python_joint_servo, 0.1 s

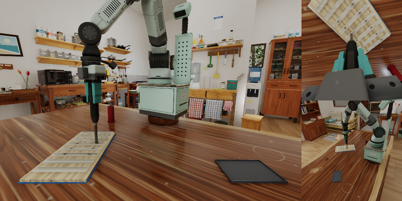R joints -23 38 -34 113 34 39 -34, 444 -54 191, 0 0 -100, 3 -100 0, 28. Camera 739 405 270, -82 -55 -16, -56 83 1
arm.servo_j([-0.404, 0.672, -0.594, 1.968, 0.592, 0.677, -0.589])
arm.gripper.move(0.028)

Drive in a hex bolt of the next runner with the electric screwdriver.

arm.servo_j([-0.406, 0.674, -0.592, 1.973, 0.596, 0.670, -0.591])
arm.gripper.move(0.000)
